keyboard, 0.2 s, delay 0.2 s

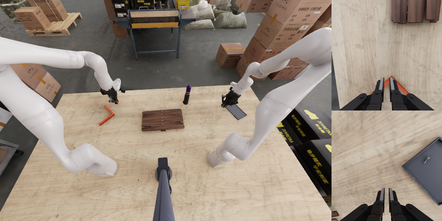R 451 742 556, -23 97 -6, 93 20 -29, 8. L -350 663 534, 0 100 0, 8 0 -100, 11. Camera 814, 0 83 56, 100 0 0

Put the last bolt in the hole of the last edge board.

R> d27 f9 w8 e6 l4
